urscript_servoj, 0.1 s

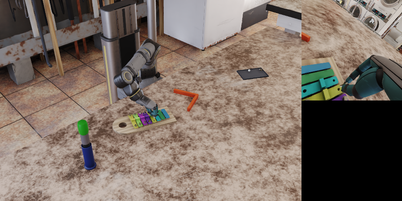R joints 21 33 -47 70 64 89 -74, 446 -277 58, -3 24 -97, 98 21 2, 0, tips 13 29 105, 13 48 105, 5 37 60. Torso joints 260. Base. Camera 1346 -1029 967, -63 52 -58, 65 76 -3
servoj([0.3615, 0.5821, -0.8180, 1.2290, 1.1123, 1.5584, -1.2925])
rq_move(254)
set_thumb([0.013, 0.029, 0.105])
set_index([0.013, 0.048, 0.105])
set_middle([0.005, 0.037, 0.060])
set_torso([0.260])
set_base([0.000, 0.000, 0.0000])

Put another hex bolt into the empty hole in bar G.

servoj([0.3569, 0.5793, -0.8202, 1.2362, 1.1087, 1.5528, -1.2959])
rq_move(255)
set_thumb([0.013, 0.031, 0.104])
set_index([0.014, 0.046, 0.105])
